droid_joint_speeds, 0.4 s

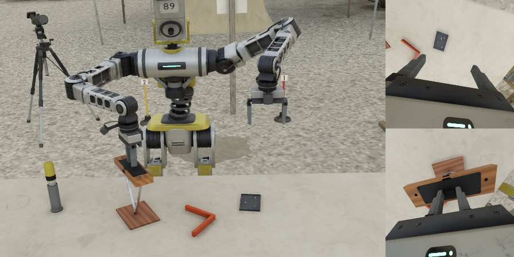R joints 86 28 -91 82 -93 87 114, 504 -120 227, 0 -1 -100, -86 -51 0, 30. L joints -28 122 23 105 116 -75 25, 405 366 333, 0 0 -100, 1 100 0, 110. Torso joints 479. Base. Camera 1914 204 922, -92 -7 -38, -5 100 -4

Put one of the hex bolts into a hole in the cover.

[0.18, 0.27, 0.10, 0.01, 0.13, 0.20, -0.54, 0.73, 0.00, 0.00, 0.00, 0.00, 0.00, 0.00, 0.00, 0.00, 0.000, 0.000, 0.000, 0.000]
